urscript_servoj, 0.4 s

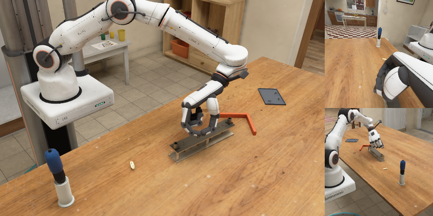R joints -36 50 67 -73 116 138, 650 214 103, 39 -28 -88, -56 -83 1, 0, tips 25 56 154, 27 77 156, 9 62 97, -14 58 86, -30 57 78. Torso joints 448. Base. Camera 1120 -405 717, -61 57 -55, 68 74 1
servoj([-0.6347, 0.8796, 1.1625, -1.2787, 2.0278, 2.4090])
rq_move(255)
set_thumb([0.025, 0.056, 0.154])
set_index([0.027, 0.077, 0.156])
set_middle([0.009, 0.062, 0.097])
set_ring([-0.014, 0.058, 0.086])
set_little([-0.030, 0.057, 0.078])
set_torso([0.448])
set_base([0.000, 0.000, 0.0000])

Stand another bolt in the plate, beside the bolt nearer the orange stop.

servoj([-0.6652, 0.7926, 1.3118, -1.2671, 1.8522, 2.2915])
set_thumb([0.025, 0.057, 0.153])
set_index([0.027, 0.076, 0.155])
set_middle([0.009, 0.062, 0.098])
set_base([0.000, 0.000, -0.0001])
